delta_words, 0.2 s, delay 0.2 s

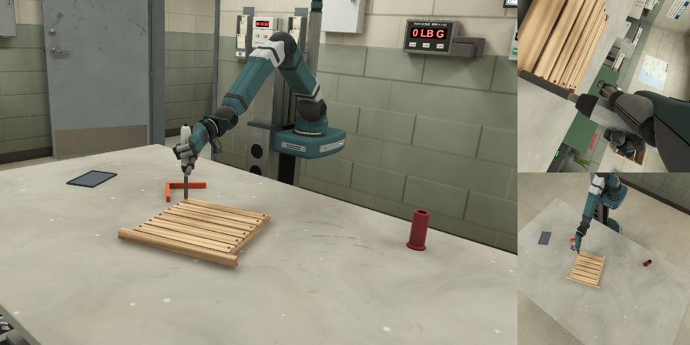R -238 344 1226, -89 39 -24, 24 -5 -97, 0, tips 66 96 79, 21 32 70, 5 34 58. Base. Camera 501, 2 29 96, 100 -6 0

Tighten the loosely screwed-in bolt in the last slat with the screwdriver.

R right 1 down 8 tipaway 0t498500502i500503493m500505496 B500500500
